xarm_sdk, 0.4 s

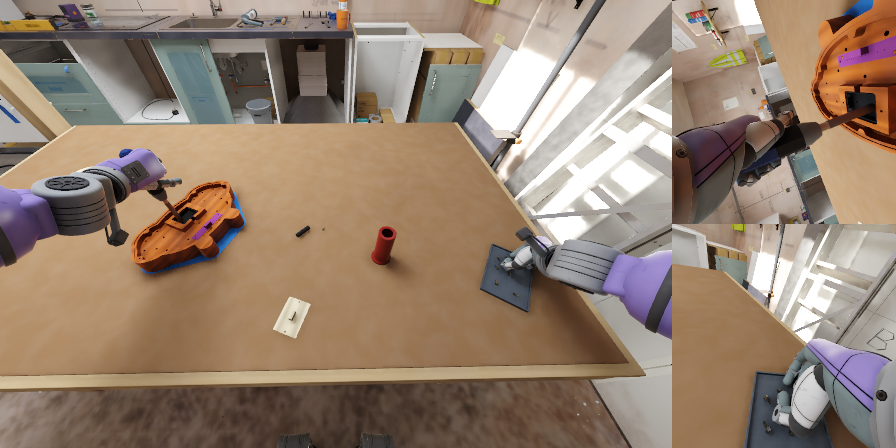R 477 -429 760, 24 17 -96, 59 -81 1, 3, tips 18 33 106, 18 60 108, 7 44 74, -10 40 66. L 609 452 935, 60 72 -34, -77 64 1, 0, tips 65 -96 79, 22 -41 83, 5 -37 76, -11 -30 62. Base. Head 0 50. Camera 179 0 1254, 64 0 -77, 0 -100 0
right.set_servo_cartesian([476.6, -428.8, 759.9, 179.6, -17.0, 36.3])
right.set_gripper_position(31)
right.move_thumb(17.6, 33.5, 106.3)
right.move_index(18.2, 60.2, 107.8)
right.move_middle(6.6, 43.6, 74.2)
right.move_ring(-9.9, 40.1, 65.7)
left.set_servo_cartesian([608.8, 451.6, 935.0, 178.2, 70.2, -131.7])
left.set_gripper_position(0)
left.move_thumb(64.6, -96.1, 78.7)
left.move_index(21.7, -40.8, 83.3)
left.move_middle(4.8, -36.7, 75.9)
left.move_ring(-11.0, -30.2, 62.1)
base.move(0.0, 0.0, 0.0)
head.move(0.0, 49.9)

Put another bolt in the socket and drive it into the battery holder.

right.set_servo_cartesian([475.7, -428.0, 760.0, 180.1, -16.9, 36.2])
right.set_gripper_position(0)
right.move_thumb(17.6, 38.5, 106.3)
right.move_index(19.2, 54.9, 107.7)
right.move_middle(6.6, 43.7, 73.4)
right.move_ring(-9.9, 40.2, 65.5)
left.set_servo_cartesian([608.8, 451.2, 935.5, 178.2, 70.0, -131.7])
left.set_gripper_position(1)
left.move_thumb(64.2, -96.1, 80.1)
left.move_index(22.0, -40.2, 78.5)
left.move_middle(4.8, -38.2, 71.5)
left.move_ring(-11.2, -33.3, 57.4)
